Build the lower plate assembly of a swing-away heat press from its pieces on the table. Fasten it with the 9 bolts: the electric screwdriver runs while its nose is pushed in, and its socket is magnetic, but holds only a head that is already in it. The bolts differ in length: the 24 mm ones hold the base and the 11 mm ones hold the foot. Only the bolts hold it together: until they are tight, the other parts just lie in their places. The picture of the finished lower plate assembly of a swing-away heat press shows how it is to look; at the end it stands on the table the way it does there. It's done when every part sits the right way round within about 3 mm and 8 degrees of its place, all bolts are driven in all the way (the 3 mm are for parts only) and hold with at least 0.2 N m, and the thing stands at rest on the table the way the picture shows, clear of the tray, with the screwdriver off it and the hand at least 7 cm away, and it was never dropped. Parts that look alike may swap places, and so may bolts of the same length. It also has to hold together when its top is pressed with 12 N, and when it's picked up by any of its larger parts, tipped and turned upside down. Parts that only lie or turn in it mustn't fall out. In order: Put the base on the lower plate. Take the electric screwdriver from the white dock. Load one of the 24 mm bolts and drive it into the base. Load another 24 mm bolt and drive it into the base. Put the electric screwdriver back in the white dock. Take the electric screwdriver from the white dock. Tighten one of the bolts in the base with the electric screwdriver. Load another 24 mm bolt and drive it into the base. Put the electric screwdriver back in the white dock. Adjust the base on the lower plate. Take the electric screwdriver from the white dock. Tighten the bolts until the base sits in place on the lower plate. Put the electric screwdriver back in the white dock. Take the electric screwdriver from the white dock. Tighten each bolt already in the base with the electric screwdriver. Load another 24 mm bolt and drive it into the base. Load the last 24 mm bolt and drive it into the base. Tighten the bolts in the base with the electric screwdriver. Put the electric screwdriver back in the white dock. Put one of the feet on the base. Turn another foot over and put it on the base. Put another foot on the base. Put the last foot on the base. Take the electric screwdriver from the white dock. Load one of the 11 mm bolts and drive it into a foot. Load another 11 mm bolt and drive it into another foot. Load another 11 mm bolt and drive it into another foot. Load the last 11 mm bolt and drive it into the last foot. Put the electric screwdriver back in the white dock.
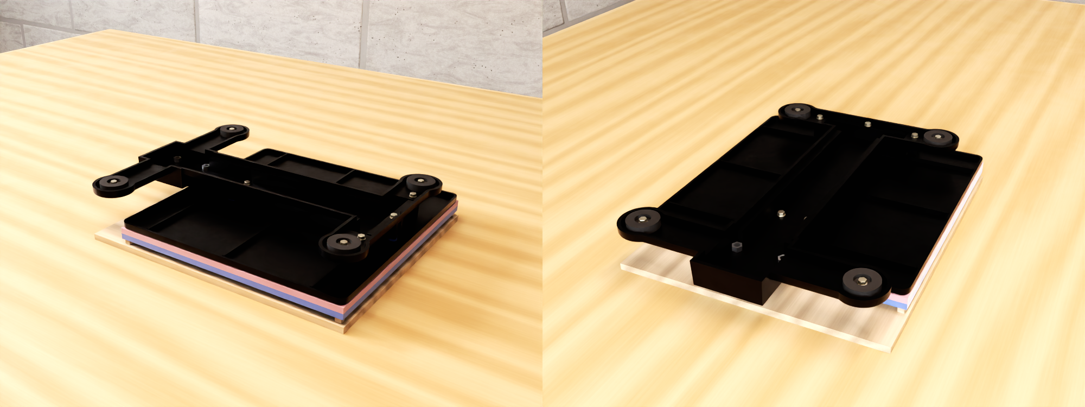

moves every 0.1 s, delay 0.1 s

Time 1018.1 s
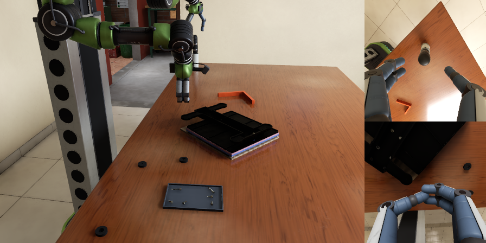C525 R497594488499600496484496401000t500497627i512503630m488503630e409525479 L516567712499600500583500556087t500553646i512449647m488449646e471517622

R488491429499527501500t500493502i500506501m500506501
R487491428499527501500t500494502i500505501m500505501
R487491427499527500500t500496501i500504500m500504500
R487491427499526500500
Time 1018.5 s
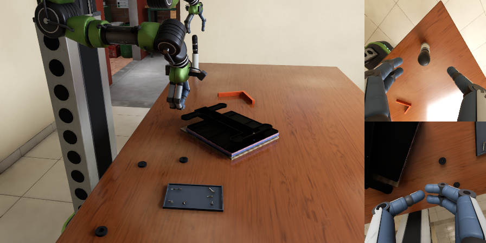C525 R494591467497600497457496410003t500489629i512509631m488509631e408524485 L516567712500600500583500556090t500554645i512447646m488447647e471517622

R487491427498525500500i500502500
R487491427498524500500
R487490428498522500500t500499500i500501500m500501500
R487490429498520500500
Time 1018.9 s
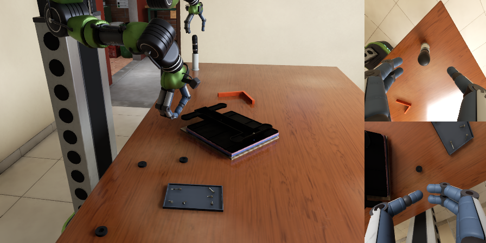C525 R490588445497600497434496425007t500487630i512512631m488512631e415525487 L516567712500600500583500556090t500554645i512447646m488447647e471517622

R487491432498518500500t500499500i500501500m500501500
R489493439498516500500
R490494448499513500500
R493495461499509500500
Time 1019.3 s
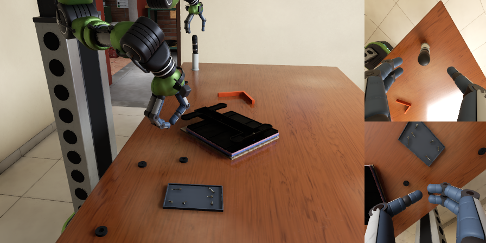C525 R487585425497600497421496439009t500486630i512512631m488513631e422526483 L516567712500600500583500556090t500554645i512447646m488447647e471517622

R494497473499506500500
hold
R498499493
hold
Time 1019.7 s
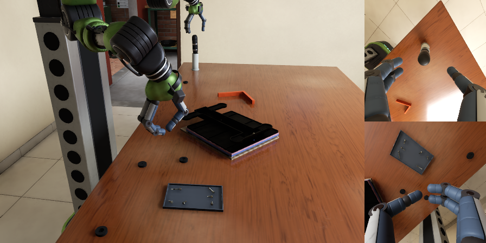C525 R485584417497600496417495444009t500486630i512513631m488513631e425526480 L516567712500600500583500556090t500554645i512447646m488447647e471517622

hold
hold
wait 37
L498501500
L497503500499500499500
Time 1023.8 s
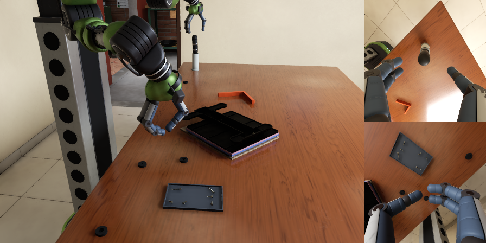C525 R485584416497600496417495444009t500486630i512513631m488513631e425526480 L516567712500600500583500556090t500554645i512447646m488447647e471517622

L495507500499500498500
L494512501499500496500t500499500i500501500m500501500
L495518501499500496500t500494500i500505500m500505500
L496525500t500486500i500511500m500511500
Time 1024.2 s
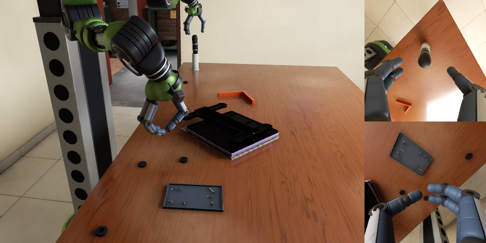C525 R485584416497600496417495444009t500486630i512513631m488513631e425526480 L515571712503600499583498556087t500553645i512448646m488448647e470517622

L498530500499500498500t500474498i500520500m500520500
R499500499 L499534499t500473496i500522498m500521498
L500536499t500505500i500498500m500498500
L501536498t500512501i500493500m500493500
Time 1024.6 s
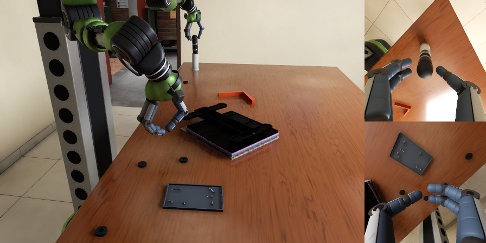C525 R485584416497600496417495444009t500486630i512513631m488513631e425526480 L515581712504600498583498556045t500529644i512467646m488467646e470517623

L501533499t500514502i500491501
L501529499t500503500i500498500m500499500
L500522499t500501500m500500501
L499515499m500501500
